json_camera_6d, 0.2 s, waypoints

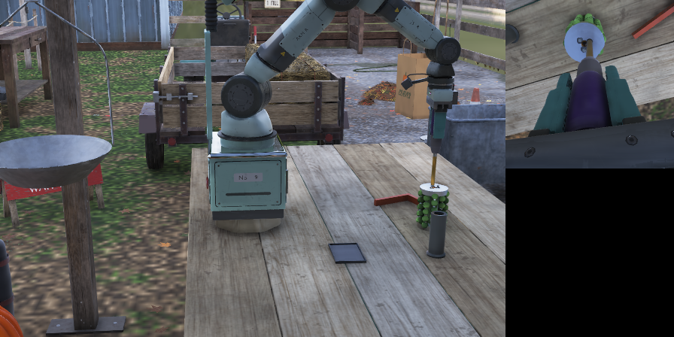R 504 -100 1812, 1 96 28, 5 -28 96, 35. Camera 694, 0 -96 -28
{"arm": {"position": [0.504, -0.100, 1.812], "rotation": [-0.999, -0.003, 0.046, 0.045, -0.285, 0.958], "gripper": 0.035}}

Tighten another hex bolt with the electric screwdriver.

{"arm": {"position": [0.504, -0.095, 1.814], "rotation": [-0.999, -0.010, 0.044, 0.045, -0.286, 0.957], "gripper": 0.025}}
